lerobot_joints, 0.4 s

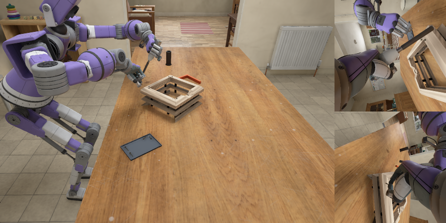R joints 133 62 -101 126 78 -42 -29, 502 -117 142, 53 -6 -85, 3 100 -5, 0, tips 18 38 107, 19 51 108, 6 44 69, -10 40 62. L joints 112 41 -70 104 85 -33 -67, 614 -17 251, 81 -33 -49, 32 94 -9, 0, tips 35 -63 103, 20 -37 69, 5 -36 68, -9 -32 64. Torso joints 316. Base. Camera 604 -1086 638, 2 83 -56, 100 -2 1
{"right_j1.pos": 132.6, "right_j2.pos": 61.7, "right_j3.pos": -100.5, "right_j4.pos": 126.2, "right_j5.pos": 78.5, "right_j6.pos": -42.2, "right_j7.pos": -29.3, "right_grip.pos": 0, "right_thumb_x.pos": 17.6, "right_thumb_y.pos": 38.4, "right_thumb_z.pos": 106.5, "right_index_x.pos": 19.2, "right_index_y.pos": 51.3, "right_index_z.pos": 107.7, "right_middle_x.pos": 6.4, "right_middle_y.pos": 43.7, "right_middle_z.pos": 69.5, "right_ring_x.pos": -9.9, "right_ring_y.pos": 40.4, "right_ring_z.pos": 62.0, "left_j1.pos": 112.3, "left_j2.pos": 40.6, "left_j3.pos": -69.8, "left_j4.pos": 104.0, "left_j5.pos": 84.8, "left_j6.pos": -33.4, "left_j7.pos": -67.4, "left_grip.pos": 0, "left_thumb_x.pos": 35.2, "left_thumb_y.pos": -63.4, "left_thumb_z.pos": 102.6, "left_index_x.pos": 19.8, "left_index_y.pos": -36.9, "left_index_z.pos": 68.9, "left_middle_x.pos": 4.9, "left_middle_y.pos": -36.0, "left_middle_z.pos": 68.3, "left_ring_x.pos": -8.8, "left_ring_y.pos": -32.4, "left_ring_z.pos": 63.7, "t1.pos": 316.4, "forward.pos": 0.0, "left.pos": 0.0, "turn_left.pos": 0.0}

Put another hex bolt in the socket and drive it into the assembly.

{"right_j1.pos": 130.1, "right_j2.pos": 53.8, "right_j3.pos": -101.6, "right_j4.pos": 132.4, "right_j5.pos": 55.8, "right_j6.pos": -34.9, "right_j7.pos": -21.2, "right_grip.pos": 0, "right_thumb_x.pos": 17.2, "right_thumb_y.pos": 39.3, "right_thumb_z.pos": 106.2, "right_index_x.pos": 19.2, "right_index_y.pos": 49.5, "right_index_z.pos": 106.5, "right_middle_x.pos": 6.3, "right_middle_y.pos": 43.8, "right_middle_z.pos": 69.8, "right_ring_x.pos": -9.9, "right_ring_y.pos": 40.4, "right_ring_z.pos": 62.1, "left_j1.pos": 97.8, "left_j2.pos": 50.6, "left_j3.pos": -55.7, "left_j4.pos": 108.2, "left_j5.pos": 114.5, "left_j6.pos": -34.4, "left_j7.pos": -104.5, "left_grip.pos": 0, "left_thumb_x.pos": 33.7, "left_thumb_y.pos": -67.0, "left_thumb_z.pos": 100.9, "left_index_x.pos": 20.8, "left_index_y.pos": -44.0, "left_index_z.pos": 57.9, "left_middle_x.pos": 5.9, "left_middle_y.pos": -46.0, "left_middle_z.pos": 57.3, "left_ring_x.pos": -9.8, "left_ring_y.pos": -42.4, "left_ring_z.pos": 51.6, "t1.pos": 304.6, "forward.pos": 0.0, "left.pos": 0.0, "turn_left.pos": 0.0}
